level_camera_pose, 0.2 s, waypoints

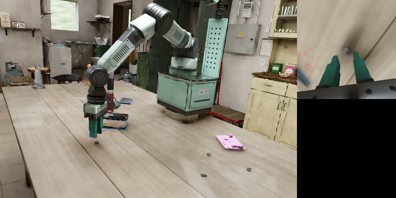R -178 373 802, 0 100 0, -26 0 -97, 31. Camera 420, 2 27 96, 100 -8 0
R455593451500600500474500403031

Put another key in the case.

R456595450500600500501500400030
